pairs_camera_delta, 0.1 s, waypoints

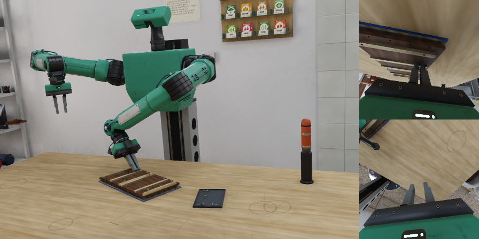R -534 -41 1739, 8 98 20, -94 14 -31, 24. L -180 201 1591, 49 80 -36, 76 -18 62, 6. Base. Camera 528, -8 -98 -19

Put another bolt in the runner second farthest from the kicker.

R: position x=+1 y=+0 z=+0 rotation rx=-0.1 ry=-0.1 rz=-0.4 | L: position x=+0 y=+1 z=+0 grip=+14 | base forward=+0 left=+0 turn_left=+0.0
